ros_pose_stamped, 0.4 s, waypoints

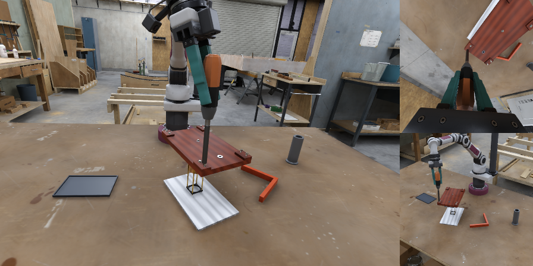R 539 26 325, 21 28 -94, -80 60 0, 29. Camera 910 -54 407, -91 16 -38, 15 99 7
pose: {position: {x: 0.5392, y: 0.0265, z: 0.3253}, orientation: {x: -0.438, y: 0.881, z: 0.079, w: 0.160}}
gripper: {position: 0.0292}

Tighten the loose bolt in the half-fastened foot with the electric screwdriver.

pose: {position: {x: 0.5392, y: 0.0265, z: 0.3221}, orientation: {x: -0.438, y: 0.881, z: 0.079, w: 0.160}}
gripper: {position: 0.0003}
